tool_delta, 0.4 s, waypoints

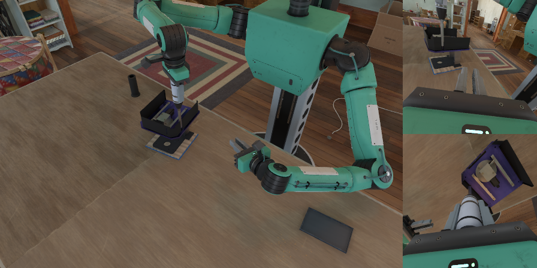R -92 589 789, 0 100 0, -48 1 88, 36. L 105 707 671, -47 16 86, 88 0 48, 12. Base. Camera 883, -1 70 71, 100 2 0

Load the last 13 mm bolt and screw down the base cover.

R499500502499501500490 L500500500500499501500 B500500500
